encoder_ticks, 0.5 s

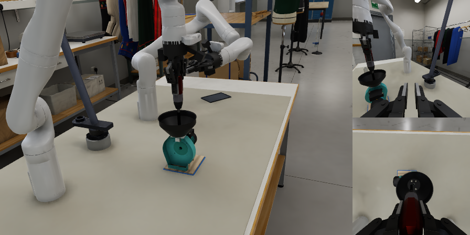R joints 7 28 -53 80 22 83 -58, 409 -41 312, 0 1 -100, 3 -100 -1, 30. L joints -57 64 -62 102 -18 86 120, 334 241 290, -50 -86 -12, -86 51 0, 14. Camera 821 -890 605, -41 82 -39, 90 42 -6
2127,2372,1447,2955,2299,2987,1392,30,1395,2771,1340,3204,1839,3025,3411,14

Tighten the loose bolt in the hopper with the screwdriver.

2123,2348,1440,3001,2285,2962,1376,0,1395,2771,1340,3204,1839,3025,3411,14
